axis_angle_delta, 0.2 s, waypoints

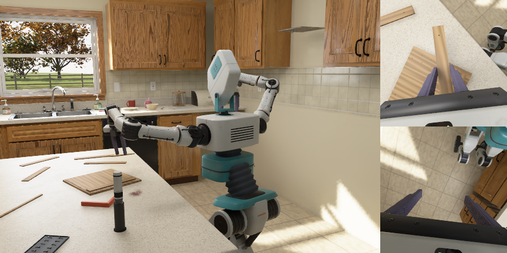R 382 -333 312, 0 0 -100, 1 100 0, 128. L 447 443 143, 11 -22 -97, -76 -65 6, 37. Base. Camera -1280 1255 594, 79 -59 -16, -60 -80 -1

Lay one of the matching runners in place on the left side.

right position: 0.0 0.0 0.0
left position: -1.4 4.3 -1.7; rotation: -0.22 -0.08 -0.97 11.5; gripper: 0.0
base: 0.0 0.0 0.0
